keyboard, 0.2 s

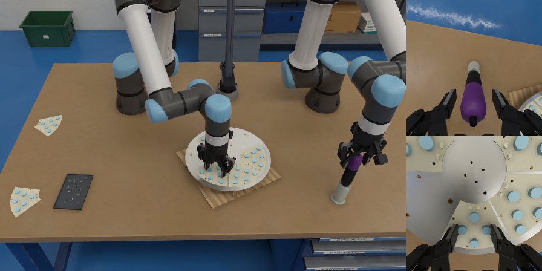R 46 959 806, -1 100 0, 85 1 -53, 56. L 469 834 733, 0 100 1, -98 0 -19, 63. Camera 1034, 0 70 71, 100 0 0

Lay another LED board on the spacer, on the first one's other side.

R> f1 z14 L> x40
